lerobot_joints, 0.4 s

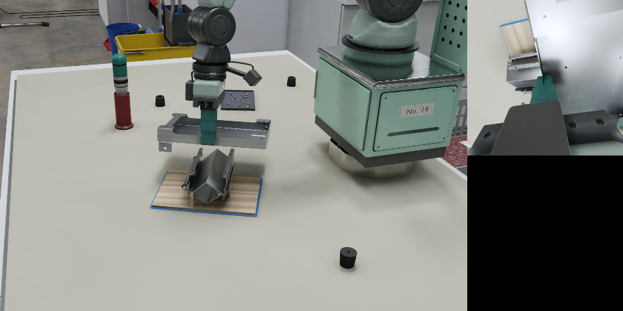R joints 11 41 15 125 -11 11 36, 396 16 111, 7 14 -99, -42 -89 -16, 1. Camera 674 1009 591, -28 -85 -45, -95 31 2
{"j1.pos": 10.7, "j2.pos": 41.3, "j3.pos": 15.3, "j4.pos": 125.2, "j5.pos": -10.7, "j6.pos": 11.0, "j7.pos": 36.3, "grip.pos": 1}

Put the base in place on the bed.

{"j1.pos": 8.8, "j2.pos": 41.1, "j3.pos": 14.5, "j4.pos": 124.6, "j5.pos": -10.6, "j6.pos": 11.8, "j7.pos": 37.0, "grip.pos": 0}
